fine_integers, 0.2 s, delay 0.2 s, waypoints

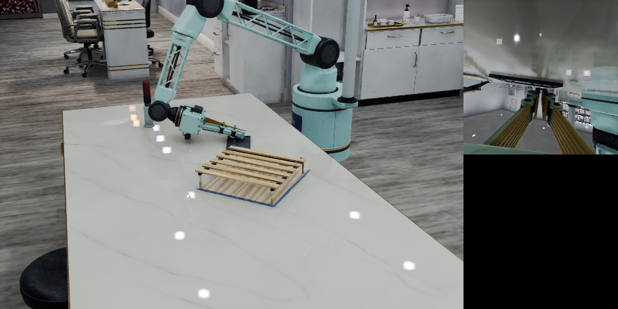R 518 316 33, -90 34 -27, -36 -93 0, 6. Base. Camera 1115 2313 786, -25 -89 -38, -96 28 -1
51801,31572,3324,-23059,4239,17442,601,0,0,0

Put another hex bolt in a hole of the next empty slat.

52544,32980,11011,-25411,3518,15422,530,-1,51,1
